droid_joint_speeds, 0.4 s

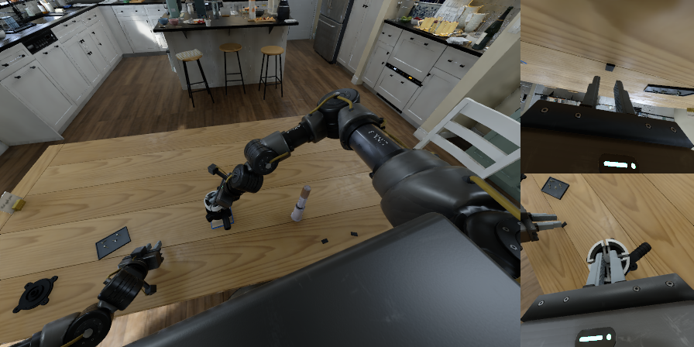R joints 83 20 -111 113 -31 -34 -74, 489 20 927, 35 54 -76, 85 -53 2, 12. L joints 32 54 -98 118 43 -54 54, 446 284 800, 74 -7 -67, 9 100 0, 26. Torso joints 795. Base. Camera 121 -26 1484, 59 -22 -78, -35 -94 0

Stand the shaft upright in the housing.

[-0.09, 0.00, -0.02, -0.07, 0.09, -0.01, -0.13, 1.00, 0.00, 0.00, 0.00, 0.00, 0.00, 0.00, 0.00, 0.76, 0.000, 0.000, 0.000, 0.000]
